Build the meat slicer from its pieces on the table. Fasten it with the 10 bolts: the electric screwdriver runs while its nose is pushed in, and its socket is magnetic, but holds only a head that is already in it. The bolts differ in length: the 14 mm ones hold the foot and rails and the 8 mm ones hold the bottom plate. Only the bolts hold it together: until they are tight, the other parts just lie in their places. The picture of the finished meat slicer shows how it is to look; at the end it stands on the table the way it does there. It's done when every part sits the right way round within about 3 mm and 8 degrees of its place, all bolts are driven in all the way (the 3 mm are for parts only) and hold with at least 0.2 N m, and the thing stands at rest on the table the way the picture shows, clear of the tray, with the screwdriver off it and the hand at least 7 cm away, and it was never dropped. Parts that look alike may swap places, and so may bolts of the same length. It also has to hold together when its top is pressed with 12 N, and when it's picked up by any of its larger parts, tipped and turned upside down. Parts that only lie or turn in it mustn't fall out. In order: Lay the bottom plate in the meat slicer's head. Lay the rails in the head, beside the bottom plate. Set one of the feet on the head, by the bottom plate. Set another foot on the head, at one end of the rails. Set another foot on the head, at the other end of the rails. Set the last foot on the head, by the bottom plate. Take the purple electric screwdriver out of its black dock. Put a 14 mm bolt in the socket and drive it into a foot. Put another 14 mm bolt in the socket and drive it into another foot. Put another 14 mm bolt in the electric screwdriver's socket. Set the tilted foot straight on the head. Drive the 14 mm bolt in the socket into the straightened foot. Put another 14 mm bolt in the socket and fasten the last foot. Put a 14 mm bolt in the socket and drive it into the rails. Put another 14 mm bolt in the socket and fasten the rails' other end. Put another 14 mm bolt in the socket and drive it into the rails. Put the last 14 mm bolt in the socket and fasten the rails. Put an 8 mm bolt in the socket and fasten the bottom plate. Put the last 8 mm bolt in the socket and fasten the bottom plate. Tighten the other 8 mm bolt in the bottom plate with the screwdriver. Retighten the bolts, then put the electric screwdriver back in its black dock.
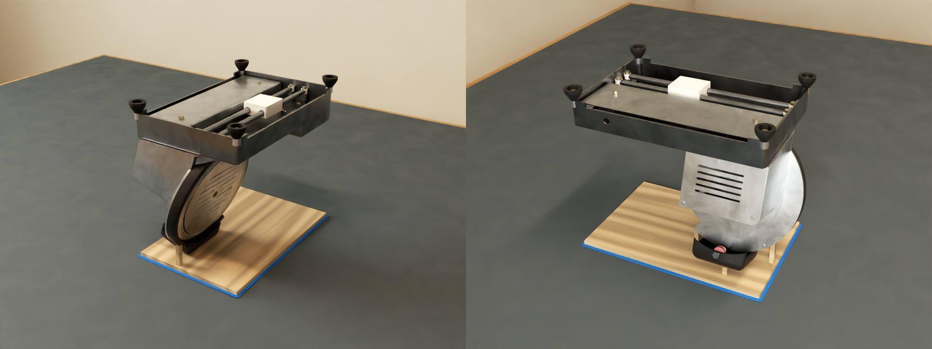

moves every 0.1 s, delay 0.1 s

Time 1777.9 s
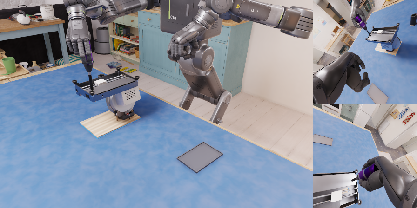C529 R435577472505600502518501402027t516527624i524569625m506569625r490543556l478542551e436551568 L520575463500600499598500517003t518467606i518440608m507457574r490460566l478461559e619544474

hold
hold
R500498502t504533487
hold
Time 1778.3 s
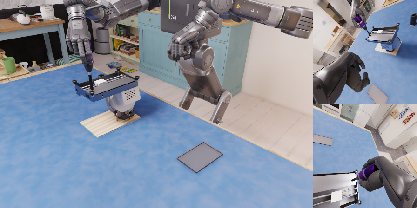C529 R435577472505600502518501402027t516527624i524569625m506569625r490543556l478542551e439555566 L520575463500600499598500517003t518467606i518440608m507457574r490460566l478461559e619544474

R500499502
Rt502533487
R500499502
R500499502
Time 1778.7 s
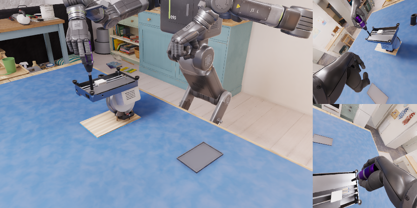C529 R435577472505600502518501402027t517527624i524570625m506569625r490543556l478542551e439555566 L520575463500600499598500517003t518467606i518440608m507457574r490460566l478461559e619544474

hold
hold
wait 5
Re506505495
hold
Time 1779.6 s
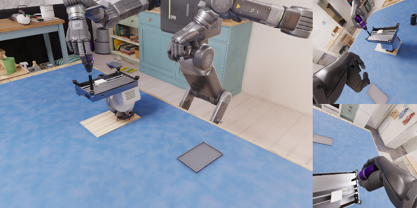C529 R435577472505600502518501402027t517527624i524570625m506569624r490543556l478542551e439555566 L520575463500600499598500517003t518467606i518440608m507457574r490460566l478461559e619544474

hold
hold
hold
Rm501485494
hold
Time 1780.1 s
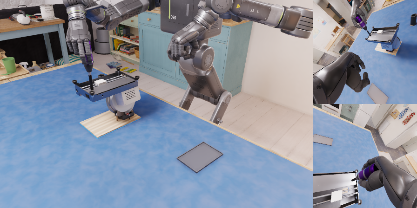C529 R435577472505600502518501402027t517527624i524570625m506569624r490543556l478542551e440557565 L520575463500600499598500517003t518467606i518440608m507457574r490460566l478461559e619544474

R500498502t501533487
hold
Rt502533487
R500498502
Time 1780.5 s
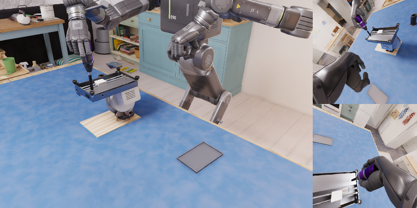C529 R435577472505600502518501402027t516527624i524569625m507570625r490543556l478542551e440557565 L520575463500600499598500517003t518467606i518440608m507457574r490460566l478461559e619544474

hold
Rt504533487
R501498501
hold
hold
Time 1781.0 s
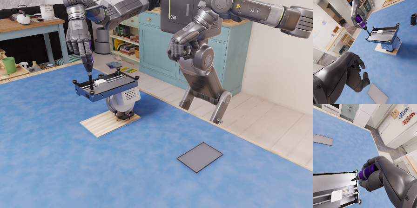C529 R435577472505600502518501402027t516527624i524569625m507569625r490543556l478542551e440557565 L520575463500600499598500517003t518467606i518440608m507457574r490460566l478461559e619544474

R501498501
hold
hold
R500498502t504533487
hold
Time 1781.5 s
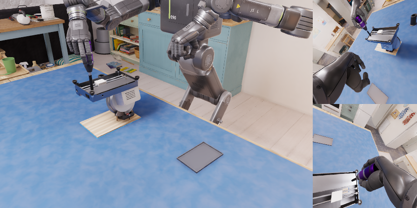C529 R435577472505600502518501402027t516527624i524569625m507569625r490543556l478542551e440557565 L520575463500600499598500517003t518467606i518440608m507457574r490460566l478461559e619544474

hold
R500499502
hold
hold
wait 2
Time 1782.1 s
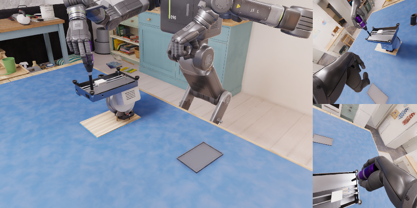C529 R435577472505600502518501402027t517527624i524569625m507569625r490543556l478542551e440557565 L520575463500600499598500517003t518467606i518440608m507457574r490460566l478461559e619544474

hold
Re509508493
hold
hold
hold
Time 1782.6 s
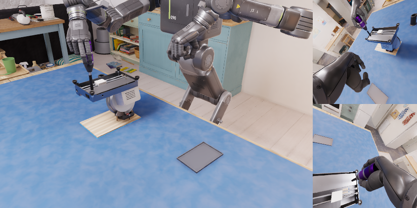C529 R435577472505600502518501402027t517527624i524570625m507569625r490543556l478542551e442559564 L520575463500600499598500517003t518467606i518440608m507457574r490460566l478461559e619544474

Rt504533487
hold
hold
Rm499484494
hold
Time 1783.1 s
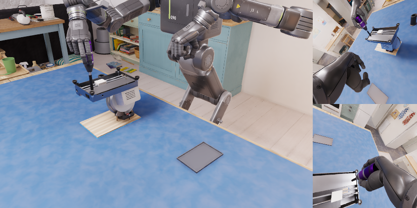C529 R435577472505600502518501402027t518527624i524570625m507569625r490543556l478542551e442559564 L520575463500600499598500517003t518467606i518440608m507457574r490460566l478461559e619544474

hold
hold
Rt502533487
hold
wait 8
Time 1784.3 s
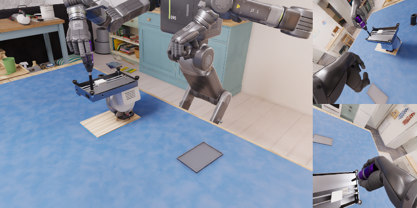C529 R435577472505600502518501402027t518527625i524570625m507569625r490543556l478542551e442559564 L520575463500600499598500517003t518467606i518440608m507457574r490460566l478461559e619544474

Rt501533487
hold
hold
Rt502533487
Ri497484496
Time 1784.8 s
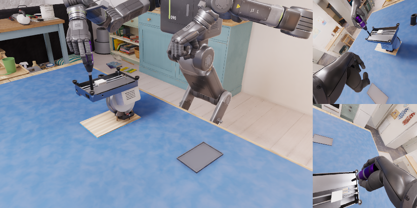C529 R435577472505600502518501402027t517527624i524570625m507569625r490543556l478542551e442559564 L520575463500600499598500517003t518467606i518440608m507457574r490460566l478461559e619544474

hold
hold
hold
hold
hold
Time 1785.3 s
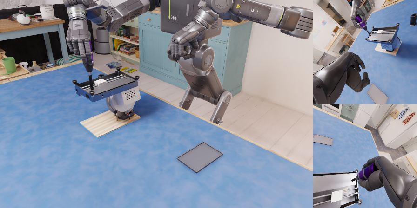C529 R435577472505600502518501402028t517527624i523570625m507569625r490543556l478542551e442559564 L520575463500600499598500517003t518467606i518440608m507457574r490460566l478461559e619544474

hold
hold
Rm499484493
hold
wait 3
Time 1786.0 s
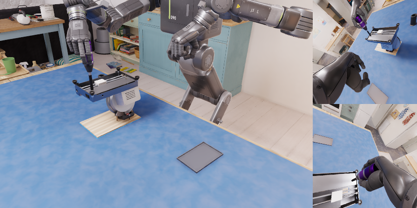C529 R435577472505600502518501402027t517527624i523570625m506569625r490543556l478542551e442559564 L520575463500600499598500517003t518467606i518440608m507457574r490460566l478461559e619544474

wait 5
Rt501533487
hold
hold
hold
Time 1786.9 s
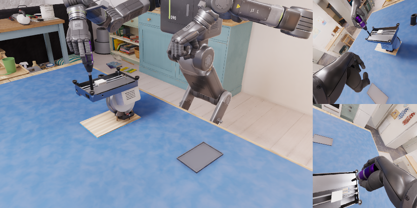C529 R435577472505600502518501402027t517527624i523570625m506569625r490543556l478542551e442559564 L520575463500600499598500517003t518467606i518440608m507457574r490460566l478461559e619544474

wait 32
Ri499484495
hold
R500502502t501532487
R500507501t501533487
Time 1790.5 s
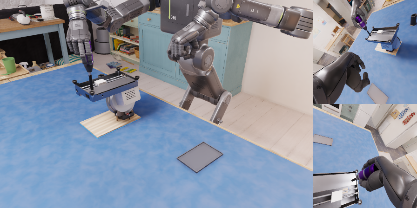C529 R435577472505600502518501402027t516527624i524569625m506569625r490543556l478542551e442559564 L520575463500600499598500517003t518467606i518440608m507457574r490460566l478461559e619544474

R499511501
R499511501
R499510502t504533488
R499511502
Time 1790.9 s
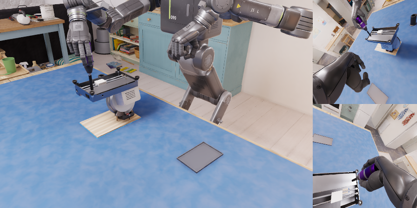C529 R435578472505600501518500402027t514527624i524569625m506569624r490543556l478542551e442560564 L520575463500600499598500517003t518467606i518440608m507457574r490460566l478461559e619544474

Rm500484494
Rt504533487
Rt504534486i498486496m500485495
R499511501m499485495
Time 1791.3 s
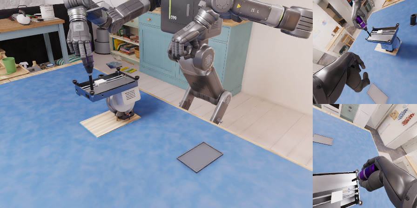C529 R435578472505600501518500402027t515527624i524569625m506569624r490543556l478542551e442560564 L520575463500600499598500517003t518467606i518440608m507457574r490460566l478461559e619544474

hold
Rt504533487
hold
R498511501
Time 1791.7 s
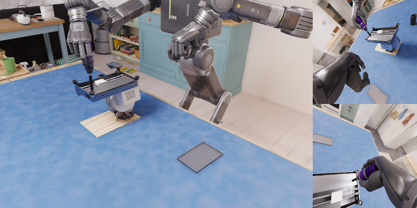C529 R436578472505600501518500402027t515527624i524569625m505569624r490543556l478542551e443560564 L520575463500600499598500517003t518467606i518440608m507457574r490460566l478461559e619544474

Rt503533487
hold
R499511502
hold
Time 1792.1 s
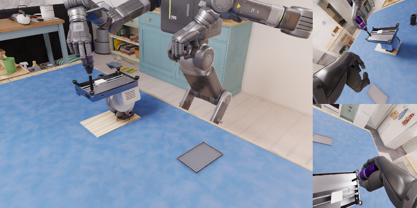C529 R435579472505600501518500402027t516527624i524570625m505569624r490543556l478542551e443560564 L520575463500600499598500517003t518467606i518440608m507457574r490460566l478461559e619544474

hold
R498511501
hold
hold
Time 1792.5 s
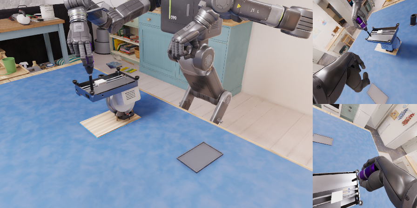C529 R435579472505600501518500402027t516527624i524570625m505569624r490543556l478542551e442561564 L520575463500600499598500517003t518467606i518440608m507457574r490460566l478461559e619544474

hold
R499511502
hold
R498511502
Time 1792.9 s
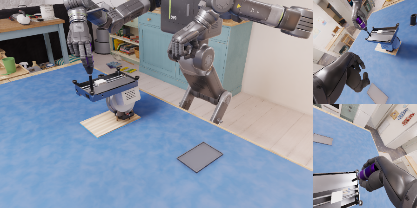C529 R436579472505600501518500402027t516527624i524570625m505569624r490543556l478542551e443561564 L520575463500600499598500517003t518467606i518440608m507457574r490460566l478461559e619544474

R498511501
hold
R499512501
Rt512533487i497488497m499482494
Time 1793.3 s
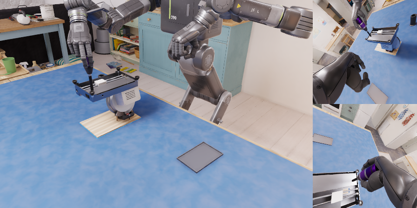C529 R436579472505600501519500402027t507528623i525568624m506571625r490543556l478542551e443561564 L520575463500600499598500517003t518467606i518440608m507457574r490460566l478461559e619544474

Rt509532488m499483495
hold
hold
hold
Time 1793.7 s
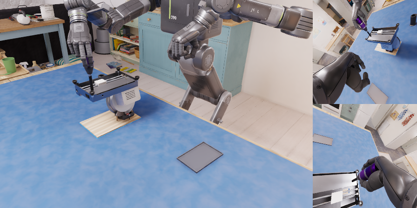C529 R436579472505600500518499402027t513528624i524570625m505571625r490543556l478542551e443561564 L520575463500600499598500517003t518467606i518440608m507457574r490460566l478461559e619544474

hold
hold
hold
Re513513493
hold
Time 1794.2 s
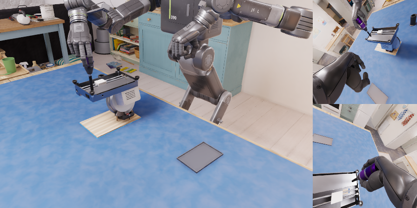C529 R436579472505600500518499402027t513528624i524570625m505571625r490543556l478542551e443561564 L520575463500600499598500517003t518467606i518440608m507457574r490460566l478461559e619544474

hold
hold
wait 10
R498511502
R498510502
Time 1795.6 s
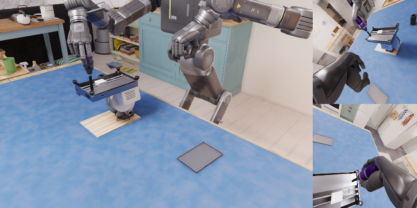C529 R436579472505600500518499402027t513528624i524570625m505571625r490543556l478542551e446563562 L520575463500600499598500517003t518467606i518440608m507457574r490460566l478461559e619544474

R498508502e498500502
R498505502
R498501502e495495502
R498494502i498485496e493491502
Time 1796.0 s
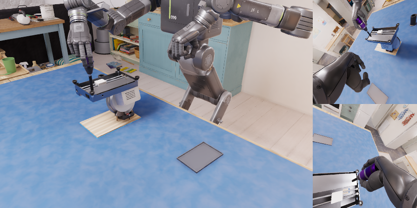C529 R436579472505600501518500402027t513528624i524570625m505571625r490543556l478542551e445562563 L520575463500600499598500517003t518467606i518440608m507457574r490460566l478461559e619544474

R499488502e492486502
R500485502t505532487
R500482502m501483494
R501486502
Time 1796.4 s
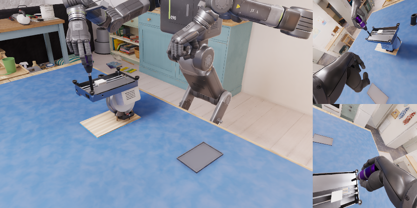C529 R435576472505600502518501402027t514528624i524570625m505571625r490543556l478542551e442559563 L520575462500600499598500517003t518467606i518440608m507457574r490460566l478461559e619544474

hold
hold
hold
hold
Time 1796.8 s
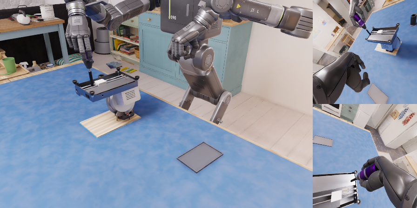C529 R435573472505600502518501402027t514528624i525570625m506571625r490543556l478542551e442557563 L520575463500600499598500517003t518467606i518440608m507457574r490460566l478461559e619544474

hold
hold
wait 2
R500498502m499483493
hold
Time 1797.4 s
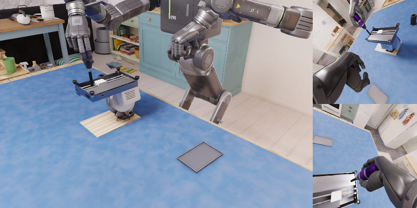C529 R435573472505600502518501402027t514528624i525570625m506571625r490543556l478542551e442557563 L520575463500600499598500517003t518467606i518440608m507457574r490460566l478461559e619544474

hold
hold
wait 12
Rt503532487
hold
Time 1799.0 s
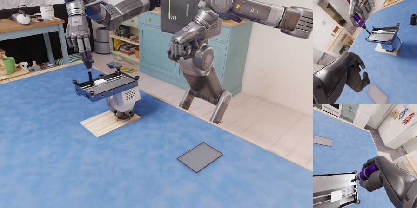C529 R435573472505600502518501402027t514528624i524570625m506571625r490543556l478542551e442557563 L520575463500600499598500517003t518467606i518440608m507457574r490460566l478461559e619544474

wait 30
Ri498486496
hold
hold
hold
hold
hold
hold
hold
hold
hold
hold
hold
hold
Rm500482493
hold
hold
hold
hold
hold
hold
hold
hold
hold
hold
hold
hold
hold
R502496503498500501500
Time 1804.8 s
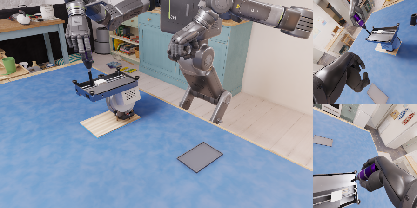C529 R435573472505600502518501402027t513528624i525570625m506571625r490543556l478542551e442557563 L520575463500600499598500517003t518467606i518440608m507457574r490460566l478461559e619544474

R506493505495501502500
R513489510489501504500
R521483515482502505500
R529478521477501506500e483534536
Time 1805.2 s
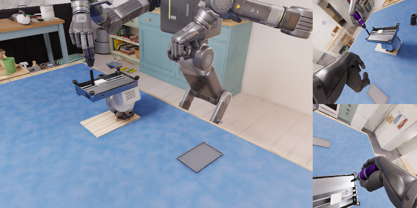C529 R438571474501600492517492402027t513528624i525570625m506571625r490543556l478542551e441562566 L520575462500600499598500517003t518467606i518440608m507457574r490460566l478461559e619544474

R536474525473499505500e478527544
R538476529474493503500
R535480530478488500500e492525534
R528488528488485497500
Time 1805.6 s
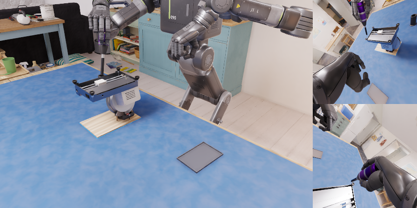C529 R452562482497591458522460411027t513528624i525570625m506571625r490543556l478542551e434574582 L520575463500600499598500517003t518467606i518440608m507457574r490460566l478461559e619544474

R522497527500483495500
R518506526512484496500
R515513524522488499500
R512516520526492502500
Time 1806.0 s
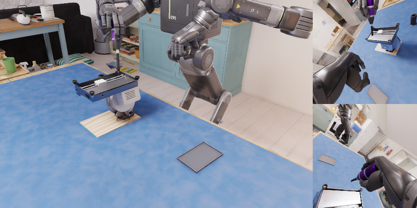C529 R461563493510592461538461416027t513528624i525570625m506571625r490543556l478542551e432578589 L520575463500600499598500517003t518467606i518440608m507457574r490460566l478461559e619544474

R510517517527496503500
R507515513522499504500
R505510510516500503500
R503504507509500502500
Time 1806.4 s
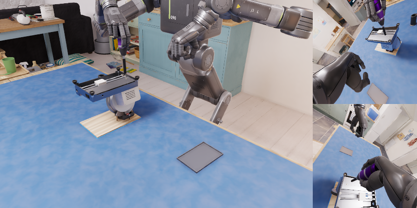C529 R464570499506600494543492410027t513528624i525570625m506571625r490543556l478542551e431570583 L520575463500600499598500517003t518467606i518440608m507457574r490460566l478461559e619544474

R501500504504500501500
hold
hold
Rm500482492
hold
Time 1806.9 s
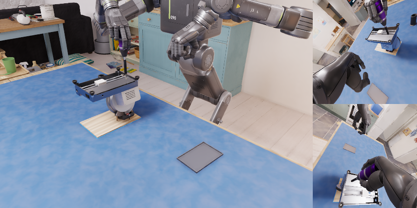C529 R465571501505600500543498410027t513528624i525570625m506571625r490543556l478542551e431568582 L520575463500600499598500517003t518467606i518440608m507457574r490460566l478461559e619544474

hold
hold
hold
Rt504532487
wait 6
Rt505532487
hold
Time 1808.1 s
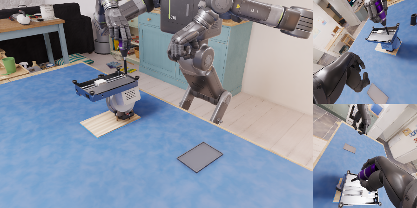C529 R465571500505600500543498410027t513528624i525570625m506571625r490543556l478542551e431568582 L520575463500600499598500517003t518467606i518440608m507457574r490460566l478461559e619544474

hold
hold
hold
hold
Rt504532487
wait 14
Rt503532487
hold
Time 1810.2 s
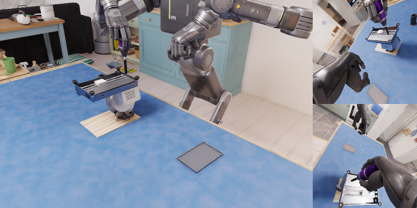C529 R465571500505600500543498410027t514528624i525570625m506571625r490543556l478542551e431568582 L520575463500600499598500517003t518467606i518440608m507457574r490460566l478461559e619544474

hold
hold
hold
hold
hold
hold
Rt504532487
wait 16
Rt505532487
hold
hold
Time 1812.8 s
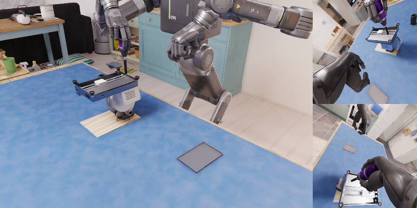C529 R465571500505600500543498410027t514528624i525570625m506571625r490543556l478542551e431568582 L520575463500600499598500517003t518467606i518440608m507457574r490460566l478461559e619544474

hold
Rt504532487
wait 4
Rt503532487
hold
hold
